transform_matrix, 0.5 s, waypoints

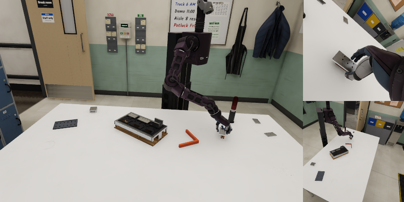R 458 -208 46, 2 1 -100, 89 46 3, 40, tips 13 14 104, 20 67 105, 5 67 105, -8 33 54, -18 33 49. Base. Camera 886 -1187 671, -68 61 -41, 66 75 2
matrix: -0.456 0.890 0.025 0.458 0.890 0.456 0.012 -0.208 0.000 0.028 -1.000 0.046; gripper: 0.040; thumb: 0.013 0.014 0.104; index: 0.020 0.067 0.105; middle: 0.005 0.067 0.105; ring: -0.008 0.033 0.054; little: -0.018 0.033 0.049
base: 0.000 0.000 0.000

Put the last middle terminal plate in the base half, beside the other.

matrix: -0.456 0.890 0.020 0.452 0.890 0.456 0.009 -0.195 -0.001 0.022 -1.000 0.051; gripper: 0.048; thumb: 0.013 0.009 0.105; index: 0.020 0.070 0.105; middle: 0.005 0.070 0.105; ring: -0.008 0.033 0.056; little: -0.018 0.033 0.051
